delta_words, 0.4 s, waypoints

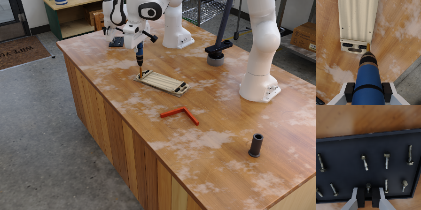R -328 902 1928, -2 100 0, -11 0 -99, 10. L -111 708 1426, 1 100 0, -46 0 -89, 37. Camera 917, -1 60 80, 100 2 0

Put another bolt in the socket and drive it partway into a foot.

R open 1 L up 3 tipaway 0 close 37
